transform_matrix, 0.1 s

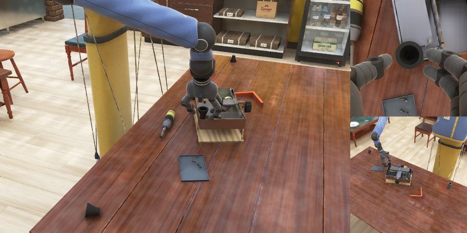R 575 -523 143, -7 44 -90, 99 15 0, 52, tips 0 -38 176, 15 37 178, -15 36 178. Base. Camera 869 -1639 757, -30 82 -48, 94 35 1
matrix: -0.133 0.989 -0.070 0.575 0.888 0.151 0.435 -0.523 0.441 -0.005 -0.898 0.143; gripper: 0.052; thumb: 0.000 -0.038 0.176; index: 0.015 0.037 0.178; middle: -0.015 0.036 0.178
base: 0.000 0.000 0.000

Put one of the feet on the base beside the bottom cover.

matrix: -0.134 0.989 -0.070 0.574 0.872 0.151 0.466 -0.518 0.471 0.002 -0.882 0.147
